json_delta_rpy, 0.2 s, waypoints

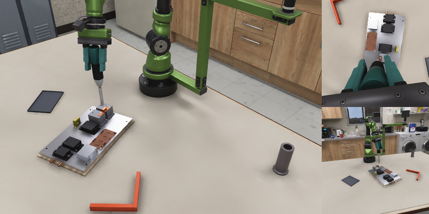R 338 76 259, 27 22 -94, 62 -78 -1, 38. Camera 781 890 757, -54 -60 -59, -74 67 0

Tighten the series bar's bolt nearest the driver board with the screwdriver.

{"arm": {"position": {"x": 5.8, "y": -2.5, "z": -6.0}, "rotation": {"roll": -0.4, "pitch": 0.0, "yaw": -1.0}, "grip": 0.00}}
